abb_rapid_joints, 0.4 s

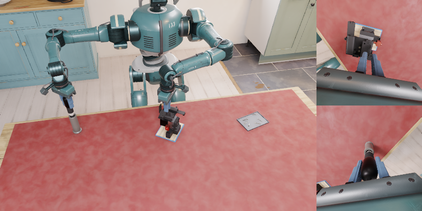R joints 98 93 -97 104 -90 91 -129, 352 -504 193, 0 0 -100, -65 -76 0, 34. L joints 93 9 -97 85 94 -85 131, 450 -26 175, 0 1 -100, 82 -57 -1, 13. Torso joints 384. Base. Camera 1342 -214 1029, -73 12 -68, 17 99 -1
T_ROB_R: MoveAbsJ [97.6,93.5,-96.7,104.4,-90.4,90.9,-128.7], vmax, fine, tool0;
T_ROB_R: g_MoveTo 34.2;
T_ROB_L: MoveAbsJ [93.1,8.9,-96.7,85.3,93.5,-84.6,131.4], vmax, fine, tool0;
T_ROB_L: g_MoveTo 13.5;
Set_torso [383.5];
Set_base [0.0,0.0,0.0];

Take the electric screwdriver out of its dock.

T_ROB_R: MoveAbsJ [101.8,91.8,-88.5,102.9,-87.6,102.9,-128.3], vmax, fine, tool0;
T_ROB_R: g_MoveTo 0.0;
